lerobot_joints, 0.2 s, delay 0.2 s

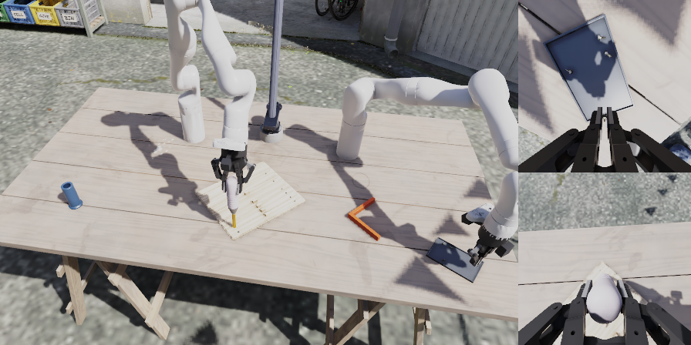R joints 30 28 -12 95 28 45 119, 529 -50 205, 36 -2 -93, -6 -100 0, 35. L joints -56 68 -54 60 51 73 153, 565 702 56, 0 0 -100, -59 81 0, 6. Camera 1323 159 1017, -72 -12 -68, -16 99 0
{"right_j1.pos": 30.1, "right_j2.pos": 27.9, "right_j3.pos": -12.1, "right_j4.pos": 94.7, "right_j5.pos": 28.2, "right_j6.pos": 45.5, "right_j7.pos": 118.7, "right_grip.pos": 41, "left_j1.pos": -56.4, "left_j2.pos": 67.5, "left_j3.pos": -53.6, "left_j4.pos": 60.4, "left_j5.pos": 51.1, "left_j6.pos": 73.2, "left_j7.pos": 153.2, "left_grip.pos": 7}

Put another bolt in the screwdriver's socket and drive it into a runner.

{"right_j1.pos": 30.1, "right_j2.pos": 28.1, "right_j3.pos": -11.9, "right_j4.pos": 95.3, "right_j5.pos": 28.4, "right_j6.pos": 44.5, "right_j7.pos": 118.4, "right_grip.pos": 30, "left_j1.pos": -56.4, "left_j2.pos": 67.5, "left_j3.pos": -53.6, "left_j4.pos": 60.4, "left_j5.pos": 51.1, "left_j6.pos": 73.2, "left_j7.pos": 153.2, "left_grip.pos": 7}
